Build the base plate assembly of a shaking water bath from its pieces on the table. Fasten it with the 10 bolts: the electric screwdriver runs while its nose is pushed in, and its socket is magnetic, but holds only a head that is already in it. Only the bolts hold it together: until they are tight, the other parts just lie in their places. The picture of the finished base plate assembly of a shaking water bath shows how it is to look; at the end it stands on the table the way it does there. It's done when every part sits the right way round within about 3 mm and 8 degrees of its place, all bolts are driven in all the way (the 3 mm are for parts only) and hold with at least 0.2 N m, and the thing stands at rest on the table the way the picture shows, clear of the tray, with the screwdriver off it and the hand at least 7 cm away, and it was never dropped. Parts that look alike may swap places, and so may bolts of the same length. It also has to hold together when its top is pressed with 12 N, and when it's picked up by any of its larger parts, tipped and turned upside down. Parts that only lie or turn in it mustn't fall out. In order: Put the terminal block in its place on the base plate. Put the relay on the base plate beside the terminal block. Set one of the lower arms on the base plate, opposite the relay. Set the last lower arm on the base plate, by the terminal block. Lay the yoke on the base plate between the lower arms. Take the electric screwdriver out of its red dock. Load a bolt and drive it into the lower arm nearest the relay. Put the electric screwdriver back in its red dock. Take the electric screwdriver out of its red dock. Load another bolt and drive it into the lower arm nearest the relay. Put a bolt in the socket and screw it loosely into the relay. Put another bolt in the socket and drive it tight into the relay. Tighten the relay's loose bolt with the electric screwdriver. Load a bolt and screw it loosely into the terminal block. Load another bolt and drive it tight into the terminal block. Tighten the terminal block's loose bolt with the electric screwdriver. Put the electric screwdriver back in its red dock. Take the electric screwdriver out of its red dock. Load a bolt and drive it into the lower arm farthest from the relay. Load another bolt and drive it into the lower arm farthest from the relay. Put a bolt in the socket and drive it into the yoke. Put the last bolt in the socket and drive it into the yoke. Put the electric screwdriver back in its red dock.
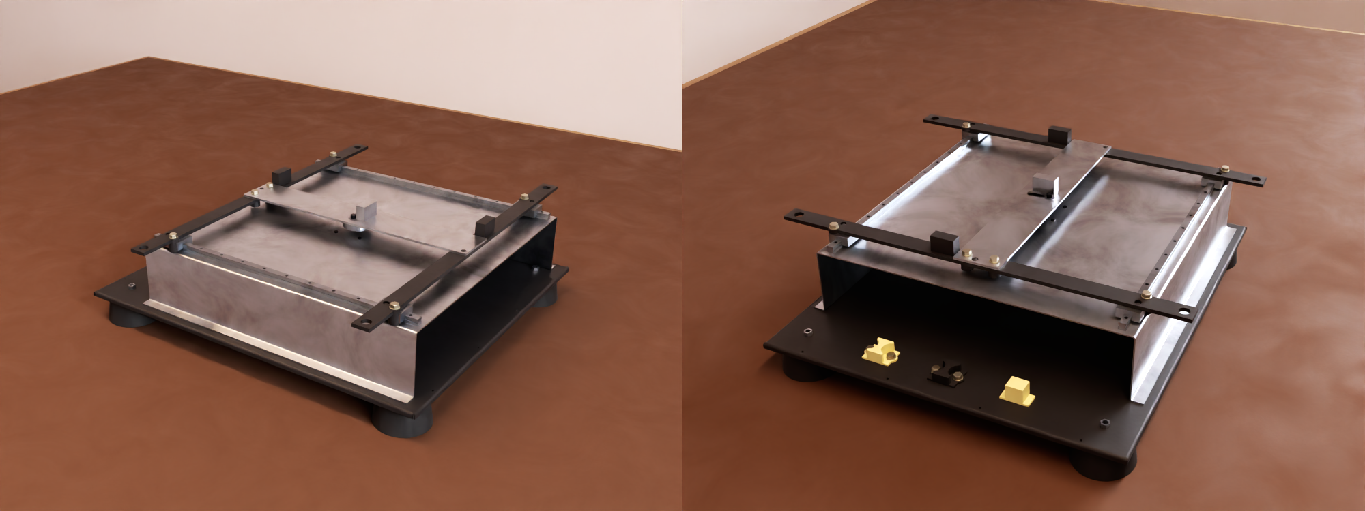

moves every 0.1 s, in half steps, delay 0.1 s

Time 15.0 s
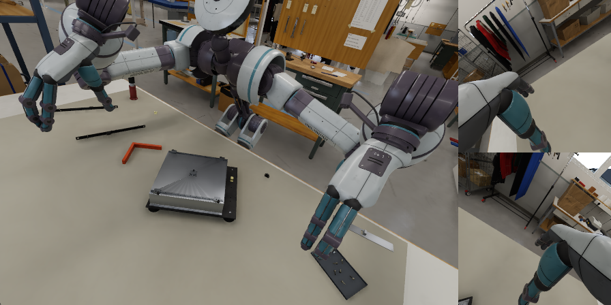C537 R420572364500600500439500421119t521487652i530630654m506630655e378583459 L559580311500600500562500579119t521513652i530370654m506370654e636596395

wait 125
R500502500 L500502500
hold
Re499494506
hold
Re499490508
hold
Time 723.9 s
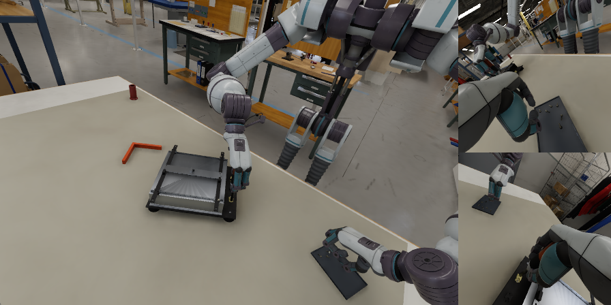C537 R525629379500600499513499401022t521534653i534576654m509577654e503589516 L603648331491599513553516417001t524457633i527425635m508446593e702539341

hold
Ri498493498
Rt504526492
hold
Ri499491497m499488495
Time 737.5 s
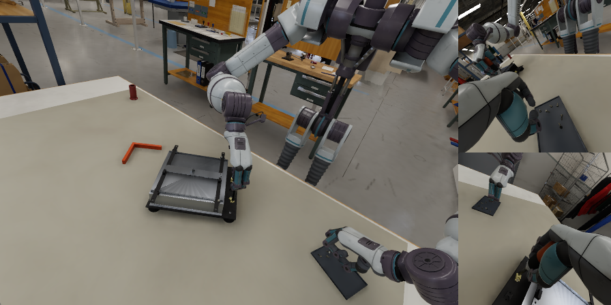C537 R525628379500600499513499401022t520533653i533577654m509574654e502589517 L603648331491599513553516417001t524457633i527425635m508446593e702539341

hold
hold
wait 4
R502504499
R500506497
hold
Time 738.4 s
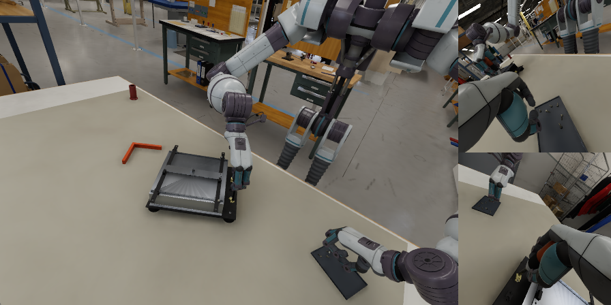C537 R525628379500600499513499401022t520533653i533577654m509573654e503589516 L603648331491599513553516417001t524457633i527425635m508446593e702539341

R500506500
R500508500
hold
hold
hold
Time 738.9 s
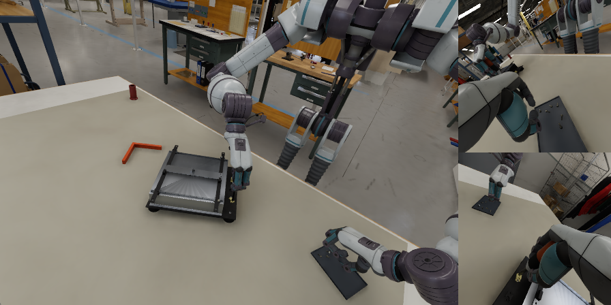C537 R525628379500600499513499401022t520533653i533577654m509574654e503590516 L603648331491599513553516417001t524457633i527425635m508446593e702539341

hold
hold
R497506500
hold
hold
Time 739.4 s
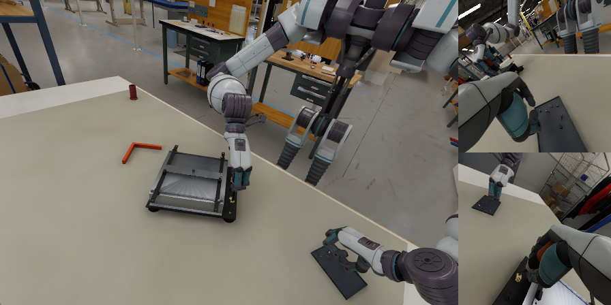C537 R525629379500600499513499401022t520533653i533577654m509574654e503590516 L603648331491599513553516417001t524457633i527425635m508446593e702539341

R500506500
R500508500
hold
hold
R499506498
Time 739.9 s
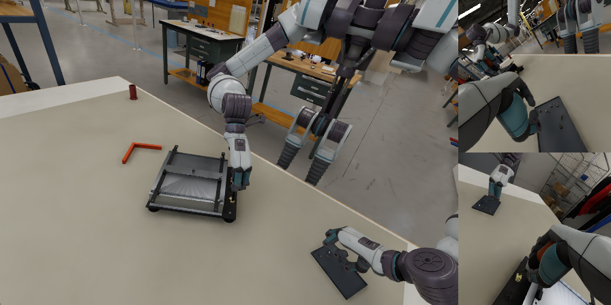C537 R525629379500600499513499401022t520533653i533577654m509574654e503590516 L603648331491599513553516417001t524457633i527425635m508446593e702539341

hold
hold
hold
R500504500
R500502500
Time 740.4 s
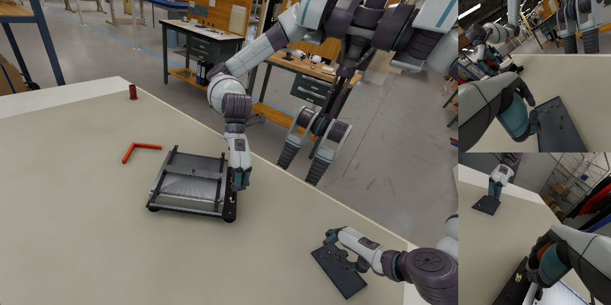C537 R525629379500600499513499401022t520533653i533577654m509574654e503590516 L603648331491599513553516417001t524457633i527425635m508446593e702539341

R500500500
R500498500
R500498500
hold
hold
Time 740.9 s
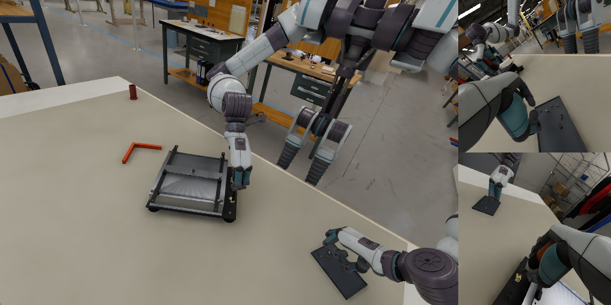C537 R525628379500600499513499401022t520533653i533577654m509574654e503589516 L603648331491599513553516417001t524457633i527425635m508446593e702539341

hold
hold
hold
hold
hold
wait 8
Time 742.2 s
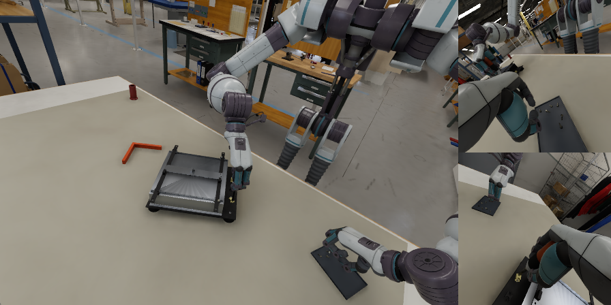C537 R525628379500600499513499401022t520533653i533577654m509574654e503589516 L603648331491599513553516417001t524457633i527425635m508446593e702539341

hold
hold
hold
hold
hold
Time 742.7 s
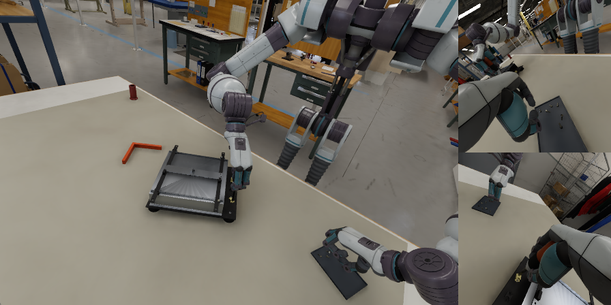C537 R525628379500600499513499401022t520533653i533577654m509574654e503589516 L603648331491599513553516417001t524457633i527425635m508446593e702539341

hold
hold
hold
Rm500496498
hold
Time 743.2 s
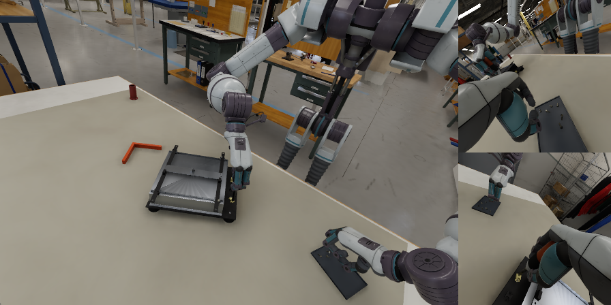C537 R525628379500600499513499401022t520533653i533577654m509574654e503589516 L603648331491599513553516417001t524457633i527425635m508446593e702539341

hold
hold
hold
hold
hold
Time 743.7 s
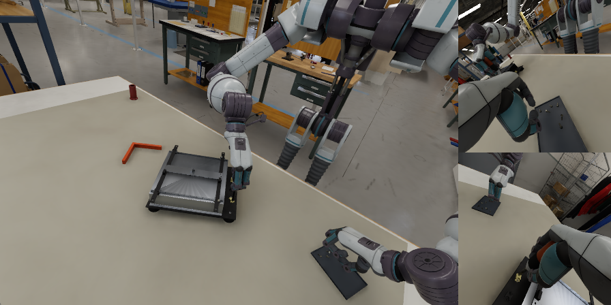C537 R525628379500600499513499401022t520533653i533577654m509574654e503589516 L603648331491599513553516417001t524457633i527425635m508446593e702539341

hold
hold
hold
hold
hold
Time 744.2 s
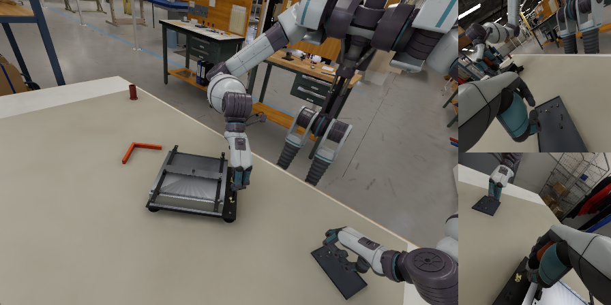C537 R525628379500600499513499401022t520533653i533577654m509574654e503589516 L603648331491599513553516417001t524457633i527425635m508446593e702539341

hold
hold
hold
hold
hold
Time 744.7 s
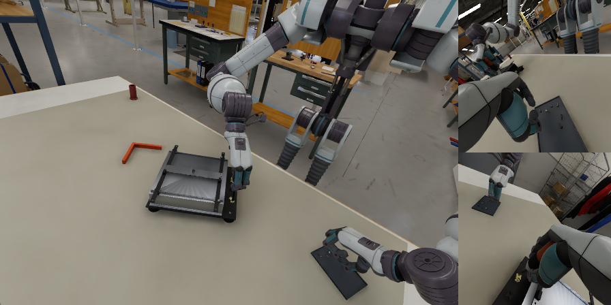C537 R525628379500600499513499401022t520533653i533577654m509574654e503589516 L603648331491599513553516417001t524457633i527425635m508446593e702539341

hold
hold
hold
hold
hold
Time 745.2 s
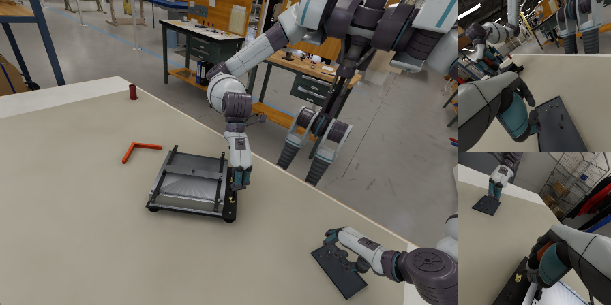C537 R525628379500600499513499401022t520533653i533577654m509574654e503589516 L603648331491599513553516417001t524457633i527425635m508446593e702539341

hold
hold
hold
hold
hold
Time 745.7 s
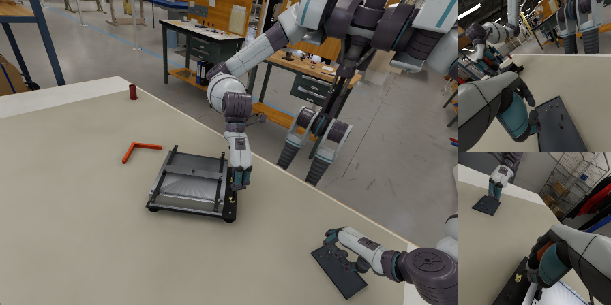C537 R525628379500600499513499401022t520533653i533577654m509574654e503589516 L603648331491599513553516417001t524457633i527425635m508446593e702539341

hold
hold
hold
hold
hold
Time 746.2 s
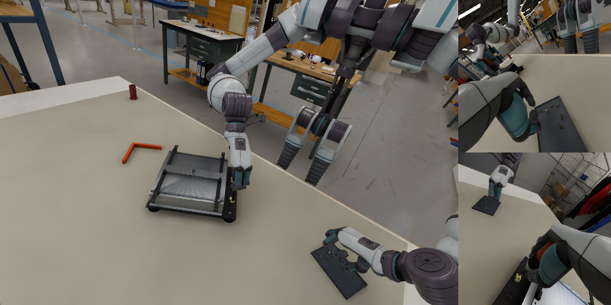C537 R525628379500600499513499401022t520533653i533577654m509574654e503589516 L603648331491599513553516417001t524457633i527425635m508446593e702539341

hold
hold
hold
hold
Rm500496499
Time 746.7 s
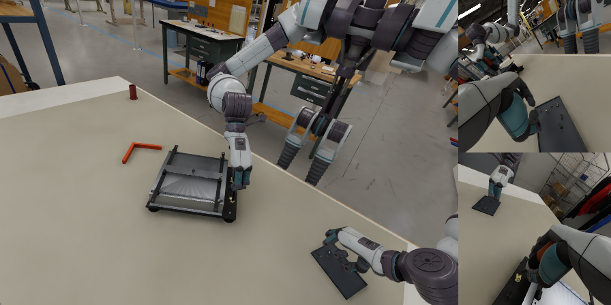C537 R525628379500600499513499401022t520533653i533577654m509574654e503589516 L603648331491599513553516417001t524457633i527425635m508446593e702539341

hold
hold
hold
hold
hold
hold
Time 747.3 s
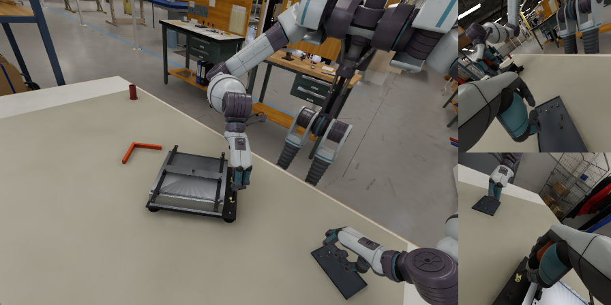C537 R525628379500600499513499401022t520533653i533577654m509574654e503589516 L603648331491599513553516417001t524457633i527425635m508446593e702539341

hold
hold
hold
hold
hold
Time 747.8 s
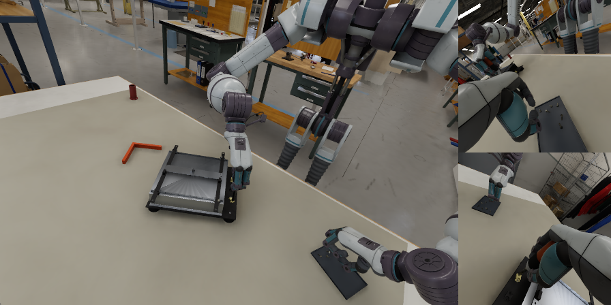C537 R525628379500600499513499401022t520533653i533577654m509574654e503589516 L603648331491599513553516417001t524457633i527425635m508446593e702539341

hold
hold
hold
hold
hold
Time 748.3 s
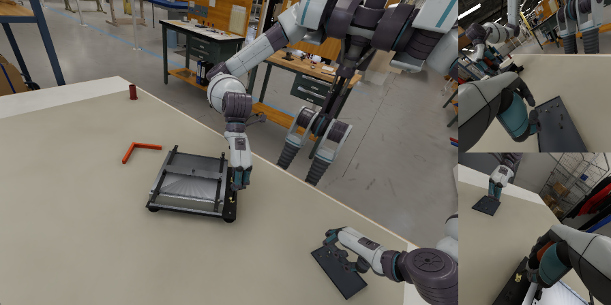C537 R525628379500600499513499401022t520533653i533577654m509574654e503589516 L603648331491599513553516417001t524457633i527425635m508446593e702539341

Rt505524493
hold
hold
hold
hold
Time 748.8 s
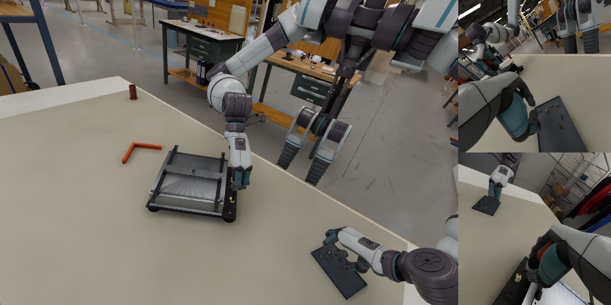C537 R525628379500600499513499401022t520533653i533577654m509574654e503589516 L603648331491599513553516417001t524457633i527425635m508446593e702539341

hold
hold
hold
hold
hold
